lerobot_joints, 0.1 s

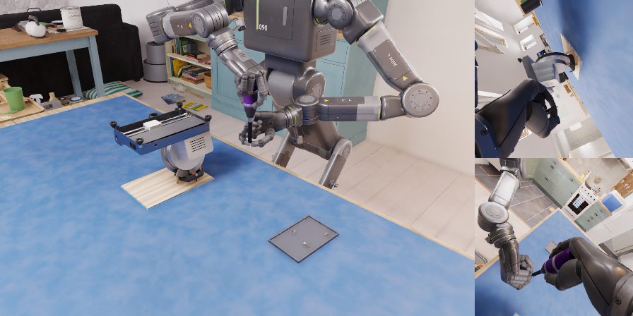R joints 79 2 -77 86 90 -65 -19, 364 180 263, -3 2 -100, -16 99 2, 28, tips 16 27 125, 23 70 125, 5 69 125, -10 43 56, -22 42 51. L joints -11 49 -43 129 -58 -38 4, 367 184 133, 92 33 -21, -34 94 0, 0, tips 18 -40 105, 19 -53 107, 7 -44 66, -10 -42 59, -21 -41 53. Torso joints 341. Base. Camera 1058 834 621, -62 -62 -49, -71 70 0
{"right_j1.pos": 79.0, "right_j2.pos": 2.3, "right_j3.pos": -77.1, "right_j4.pos": 86.3, "right_j5.pos": 90.2, "right_j6.pos": -65.3, "right_j7.pos": -18.8, "right_grip.pos": 29, "right_thumb_x.pos": 16.4, "right_thumb_y.pos": 26.8, "right_thumb_z.pos": 124.6, "right_index_x.pos": 23.3, "right_index_y.pos": 69.7, "right_index_z.pos": 124.7, "right_middle_x.pos": 5.2, "right_middle_y.pos": 69.2, "right_middle_z.pos": 124.6, "right_ring_x.pos": -9.8, "right_ring_y.pos": 43.5, "right_ring_z.pos": 55.9, "right_little_x.pos": -21.8, "right_little_y.pos": 42.1, "right_little_z.pos": 51.2, "left_j1.pos": -10.8, "left_j2.pos": 49.2, "left_j3.pos": -43.5, "left_j4.pos": 129.4, "left_j5.pos": -57.7, "left_j6.pos": -38.4, "left_j7.pos": 4.1, "left_grip.pos": 0, "left_thumb_x.pos": 17.5, "left_thumb_y.pos": -40.5, "left_thumb_z.pos": 105.5, "left_index_x.pos": 19.0, "left_index_y.pos": -53.1, "left_index_z.pos": 107.2, "left_middle_x.pos": 6.8, "left_middle_y.pos": -44.1, "left_middle_z.pos": 66.2, "left_ring_x.pos": -10.2, "left_ring_y.pos": -41.8, "left_ring_z.pos": 59.2, "left_little_x.pos": -21.4, "left_little_y.pos": -40.8, "left_little_z.pos": 53.5, "t1.pos": 340.7, "forward.pos": 0.0, "left.pos": 0.0, "turn_left.pos": 0.0}

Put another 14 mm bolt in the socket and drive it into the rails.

{"right_j1.pos": 79.3, "right_j2.pos": 2.6, "right_j3.pos": -77.5, "right_j4.pos": 87.5, "right_j5.pos": 88.5, "right_j6.pos": -64.5, "right_j7.pos": -15.0, "right_grip.pos": 14, "right_thumb_x.pos": 18.0, "right_thumb_y.pos": 58.7, "right_thumb_z.pos": 111.8, "right_index_x.pos": 22.1, "right_index_y.pos": 53.8, "right_index_z.pos": 119.8, "right_middle_x.pos": 5.3, "right_middle_y.pos": 53.1, "right_middle_z.pos": 118.5, "right_ring_x.pos": -9.9, "right_ring_y.pos": 43.7, "right_ring_z.pos": 55.7, "right_little_x.pos": -21.5, "right_little_y.pos": 42.1, "right_little_z.pos": 51.2, "left_j1.pos": -10.8, "left_j2.pos": 49.1, "left_j3.pos": -43.5, "left_j4.pos": 129.4, "left_j5.pos": -57.6, "left_j6.pos": -38.4, "left_j7.pos": 4.0, "left_grip.pos": 0, "left_thumb_x.pos": 17.3, "left_thumb_y.pos": -42.4, "left_thumb_z.pos": 104.5, "left_index_x.pos": 19.0, "left_index_y.pos": -50.7, "left_index_z.pos": 105.5, "left_middle_x.pos": 6.8, "left_middle_y.pos": -44.1, "left_middle_z.pos": 66.0, "left_ring_x.pos": -10.3, "left_ring_y.pos": -41.8, "left_ring_z.pos": 59.2, "left_little_x.pos": -21.0, "left_little_y.pos": -40.8, "left_little_z.pos": 53.5, "t1.pos": 340.8, "forward.pos": 0.0, "left.pos": -0.2, "turn_left.pos": 0.0}
